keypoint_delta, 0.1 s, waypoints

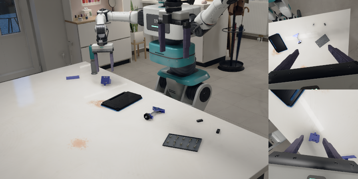R -224 594 1785, 0 100 -1, -99 0 12, 83. L 142 333 1179, 0 100 0, 59 0 -80, 128. Base. Camera 703, -2 38 92, 100 6 0

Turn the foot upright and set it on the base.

R496510513498500489502500515 L501500500499500500501500501 B500500500
